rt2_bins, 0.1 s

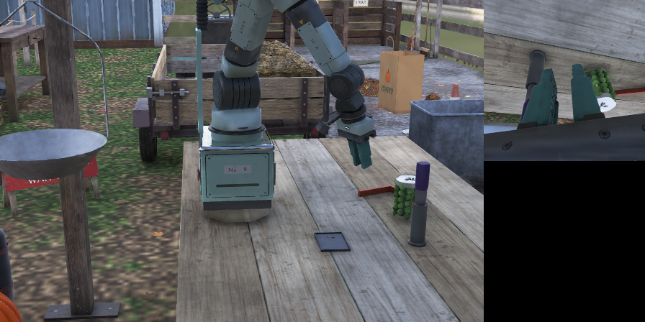R 311 -256 225, 26 12 -96, -42 91 -1, 20. Camera -119 -1804 694, 7 96 -28, 100 -8 0

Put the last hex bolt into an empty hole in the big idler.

0 120 132 122 125 132 155 201
